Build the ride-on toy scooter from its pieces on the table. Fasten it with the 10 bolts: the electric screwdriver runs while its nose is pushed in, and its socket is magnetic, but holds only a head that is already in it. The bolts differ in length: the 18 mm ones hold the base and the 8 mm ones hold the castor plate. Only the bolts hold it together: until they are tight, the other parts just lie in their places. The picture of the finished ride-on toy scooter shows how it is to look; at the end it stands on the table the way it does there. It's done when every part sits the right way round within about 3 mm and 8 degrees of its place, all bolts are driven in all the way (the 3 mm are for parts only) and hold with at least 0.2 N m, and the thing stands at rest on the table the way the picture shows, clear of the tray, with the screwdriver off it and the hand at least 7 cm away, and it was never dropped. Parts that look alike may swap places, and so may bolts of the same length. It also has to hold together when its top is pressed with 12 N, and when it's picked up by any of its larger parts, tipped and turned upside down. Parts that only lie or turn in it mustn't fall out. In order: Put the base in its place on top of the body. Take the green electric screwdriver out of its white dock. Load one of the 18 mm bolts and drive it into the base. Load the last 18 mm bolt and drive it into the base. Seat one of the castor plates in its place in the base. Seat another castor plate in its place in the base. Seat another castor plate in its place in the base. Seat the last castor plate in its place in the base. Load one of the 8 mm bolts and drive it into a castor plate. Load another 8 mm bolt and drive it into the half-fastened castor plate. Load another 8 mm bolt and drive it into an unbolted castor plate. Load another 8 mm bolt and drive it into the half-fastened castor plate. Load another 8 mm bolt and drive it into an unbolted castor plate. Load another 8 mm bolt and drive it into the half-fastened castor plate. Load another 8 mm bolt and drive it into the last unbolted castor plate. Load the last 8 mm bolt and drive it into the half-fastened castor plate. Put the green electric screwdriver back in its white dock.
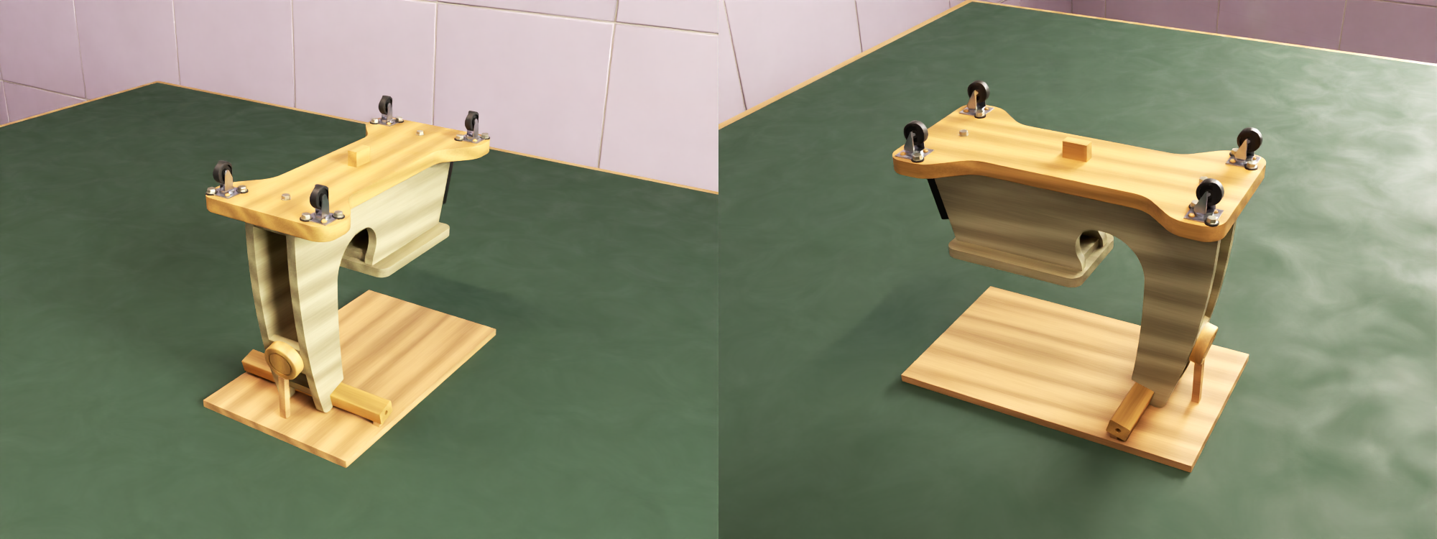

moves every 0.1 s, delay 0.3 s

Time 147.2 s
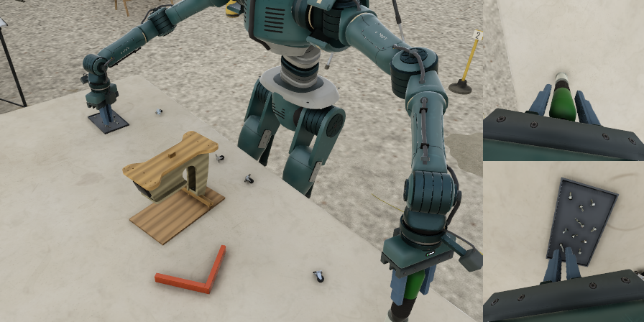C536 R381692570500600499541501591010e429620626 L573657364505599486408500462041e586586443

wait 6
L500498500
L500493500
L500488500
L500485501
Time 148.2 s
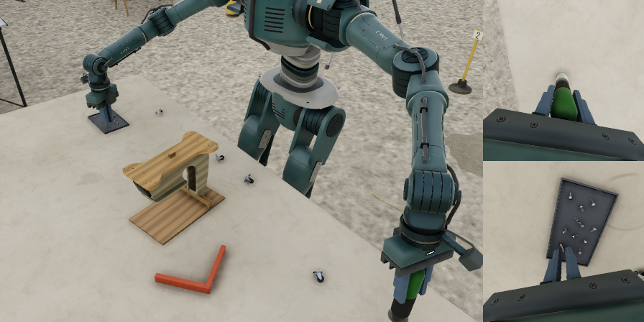C536 R381692570500600499541501591010e429620626 L573657364506599486408500462034e586586443

L499480501
L499473500
L499468500
L500466500e502487501
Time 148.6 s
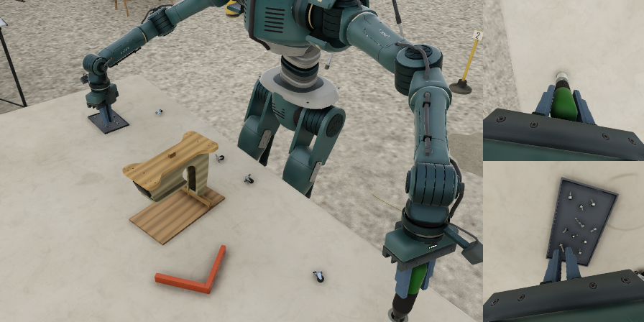C536 R381692570500600499541501591010e429620626 L573652364506599486408500462034e587584444

Re500501500 L501465500
L501466501
L500472502e502491501
L499480500
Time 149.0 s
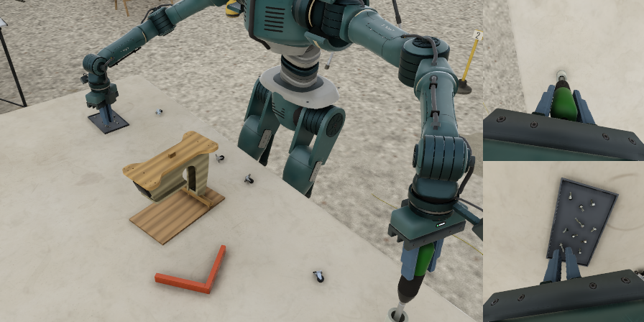C536 R381691570500600499541501591010e429620626 L573639364506599486408500462034e589580444

L499489500
hold
hold
hold
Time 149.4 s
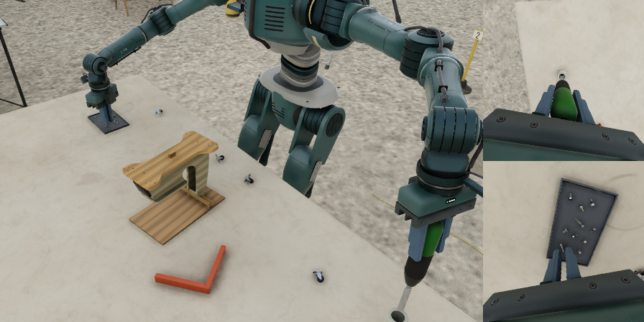C536 R381691570500600499541501591010e429620626 L573629365506599486408500462034e590577444

hold
R500500500
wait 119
R500501500
R499504499
R499506499500499500500
R500507499
